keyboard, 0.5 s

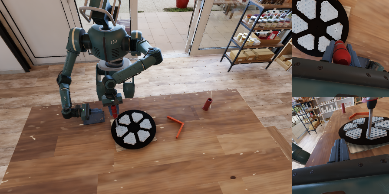R -280 883 635, 97 13 21, 21 0 -98, 2. L -159 776 547, 7 97 -25, -96 0 -26, 30. Base. Camera 983, 3 75 66, 100 -4 0

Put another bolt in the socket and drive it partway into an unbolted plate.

R> x1 L> a6 r20 w5 e2 x30
